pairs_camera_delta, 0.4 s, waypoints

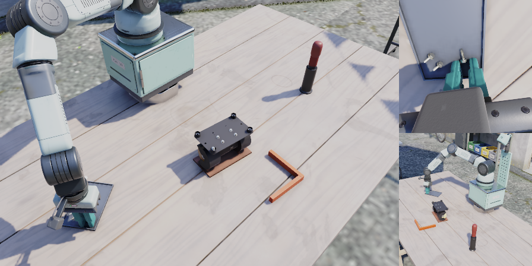R -295 228 902, 1 71 71, 100 2 -3, 14. Camera 814, -1 -71 -71

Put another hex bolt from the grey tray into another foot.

position x=-1 y=-1 z=-1 rotation rx=-0.2 ry=+0.9 rz=+0.2 grip=-14
